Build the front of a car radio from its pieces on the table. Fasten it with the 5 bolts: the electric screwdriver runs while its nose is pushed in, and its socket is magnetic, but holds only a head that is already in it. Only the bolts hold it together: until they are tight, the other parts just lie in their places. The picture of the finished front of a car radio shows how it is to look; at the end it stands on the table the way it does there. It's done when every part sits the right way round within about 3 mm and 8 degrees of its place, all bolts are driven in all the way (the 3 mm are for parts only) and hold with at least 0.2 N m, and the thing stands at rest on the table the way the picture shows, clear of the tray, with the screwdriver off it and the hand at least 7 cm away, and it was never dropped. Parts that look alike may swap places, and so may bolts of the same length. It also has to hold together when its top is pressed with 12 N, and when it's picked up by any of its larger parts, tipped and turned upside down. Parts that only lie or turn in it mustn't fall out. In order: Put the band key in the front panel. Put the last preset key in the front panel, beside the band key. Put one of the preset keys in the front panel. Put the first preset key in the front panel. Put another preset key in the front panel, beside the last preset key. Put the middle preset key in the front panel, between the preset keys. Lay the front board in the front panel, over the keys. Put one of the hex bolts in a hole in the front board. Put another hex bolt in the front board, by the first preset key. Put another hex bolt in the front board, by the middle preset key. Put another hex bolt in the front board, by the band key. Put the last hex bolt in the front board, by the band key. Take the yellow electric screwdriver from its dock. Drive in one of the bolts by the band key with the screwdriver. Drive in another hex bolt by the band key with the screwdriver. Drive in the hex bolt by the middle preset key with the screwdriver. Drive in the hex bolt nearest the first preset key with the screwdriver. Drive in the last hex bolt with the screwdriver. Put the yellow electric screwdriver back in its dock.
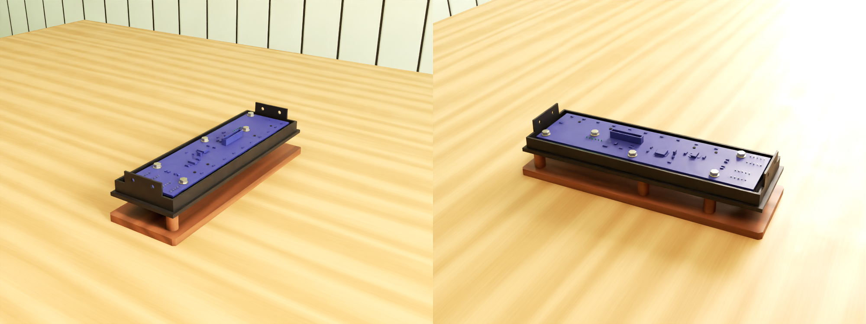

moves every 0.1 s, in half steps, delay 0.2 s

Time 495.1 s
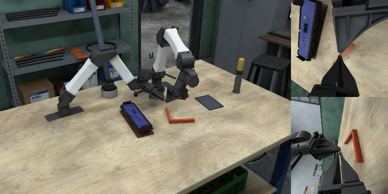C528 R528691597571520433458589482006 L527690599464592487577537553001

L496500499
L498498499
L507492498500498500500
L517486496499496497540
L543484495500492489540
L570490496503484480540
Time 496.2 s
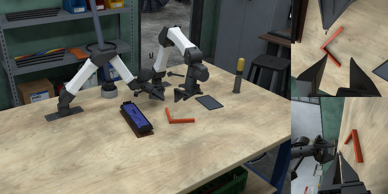C528 R528691596571520433458589483006 L548689599489598484571519568066

R531472430540500490500 L619498530503458458500
R523482410553504490500 L615492535502458460500
R511498402560508493500 L617490542502456460500
R493510405565512497500 L615486547502456460500
R477514414568516500500 L612482555502456460500
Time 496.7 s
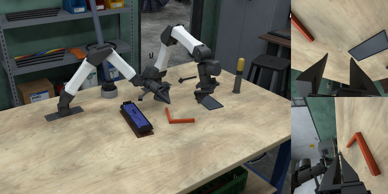C528 R533689581572536440463592511006 L577690606528596491544495589066

R462510426568520500500 L606476564502454460500
R452504439568524500500 L602470570502454460500
R444498451566528499500 L594466574503452458500
R439492462565530499500 L588464578503452458500
R434486471564532501500 L582462584503452458500
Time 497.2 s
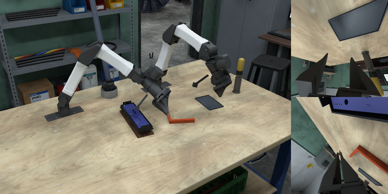C528 R525694562563566459469569565006 L604685620558580510504485599066

R432482483561534502500 L574460588504454461500
R431480491561536504500 L566456591504454461500
R430484499560536505500 L560452595503452458500
R441494503551532506500 L549454591502454460500
R452506508538526508500 L535458582503460465500
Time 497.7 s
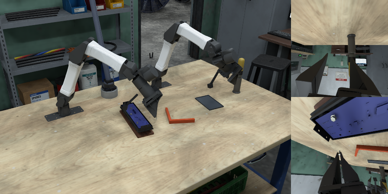C528 R508692557552584483492524597006 L623676641573556540460488591066

R468510505526518505500 L525466565504470474500
R482508504515512501500 L514474548503478482500
R491504501506506500500 L508482531500486487500
R496504500 L503486520501490492500
R498502499503500499500 L502492511
